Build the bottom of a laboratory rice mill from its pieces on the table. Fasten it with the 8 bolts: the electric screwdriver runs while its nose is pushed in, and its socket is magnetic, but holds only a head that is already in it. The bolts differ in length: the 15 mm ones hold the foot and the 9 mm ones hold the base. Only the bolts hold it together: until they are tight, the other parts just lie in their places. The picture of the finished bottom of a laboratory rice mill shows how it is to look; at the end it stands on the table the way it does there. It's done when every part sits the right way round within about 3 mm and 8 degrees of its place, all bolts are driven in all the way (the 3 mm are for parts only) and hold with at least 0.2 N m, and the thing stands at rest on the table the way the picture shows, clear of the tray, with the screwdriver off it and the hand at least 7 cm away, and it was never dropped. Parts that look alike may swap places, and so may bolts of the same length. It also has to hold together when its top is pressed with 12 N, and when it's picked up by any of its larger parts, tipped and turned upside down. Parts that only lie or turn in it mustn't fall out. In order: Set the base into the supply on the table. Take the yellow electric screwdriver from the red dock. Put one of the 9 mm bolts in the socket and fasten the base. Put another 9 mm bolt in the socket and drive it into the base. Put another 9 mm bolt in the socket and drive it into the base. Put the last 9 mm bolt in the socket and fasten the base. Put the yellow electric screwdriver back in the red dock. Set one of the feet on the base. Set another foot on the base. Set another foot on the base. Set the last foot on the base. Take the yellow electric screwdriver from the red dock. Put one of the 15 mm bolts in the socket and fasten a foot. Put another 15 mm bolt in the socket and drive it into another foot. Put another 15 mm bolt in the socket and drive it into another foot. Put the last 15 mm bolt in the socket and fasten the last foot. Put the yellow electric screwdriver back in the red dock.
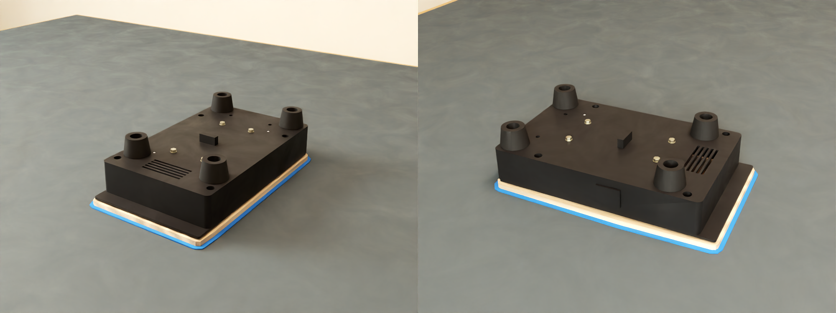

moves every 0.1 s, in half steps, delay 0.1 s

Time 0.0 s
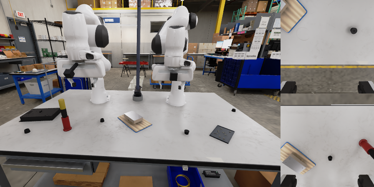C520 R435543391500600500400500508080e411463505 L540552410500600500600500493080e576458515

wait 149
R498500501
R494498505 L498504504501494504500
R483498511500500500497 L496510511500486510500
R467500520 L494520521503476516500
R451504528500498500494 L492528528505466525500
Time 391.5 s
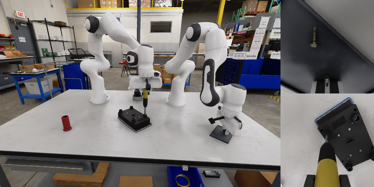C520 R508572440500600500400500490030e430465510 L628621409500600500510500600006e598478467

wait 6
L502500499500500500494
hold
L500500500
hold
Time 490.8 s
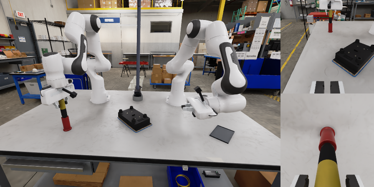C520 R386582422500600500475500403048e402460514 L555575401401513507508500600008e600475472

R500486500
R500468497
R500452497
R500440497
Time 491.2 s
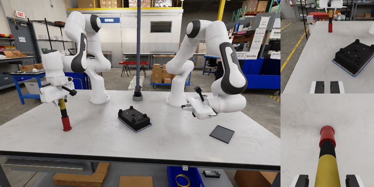C520 R386578422500600500475500403048e401459516 L555575401401513507508500600008e600475472

R500438500
R501448502
R498464501
R498482501
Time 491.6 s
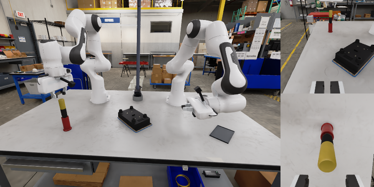C520 R386566422500600500475500403048e400458525 L555575401401513507508500600008e600475472

hold
hold
hold
hold
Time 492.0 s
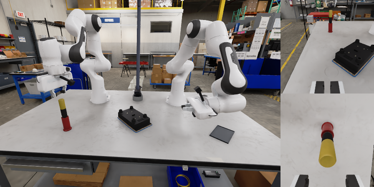C520 R386565422500600500475500403048e400458526 L555575401401513508508500600008e600475472

hold
hold
hold
hold
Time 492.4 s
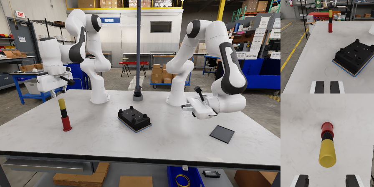C520 R386565422500600500475500403048e400458526 L555575401401513508508500600008e600475472

hold
hold
hold
hold
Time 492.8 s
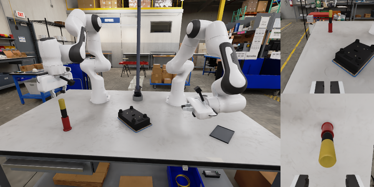C520 R386565422500600500475500403048e400458526 L555575401401513508508500600008e600475472

done
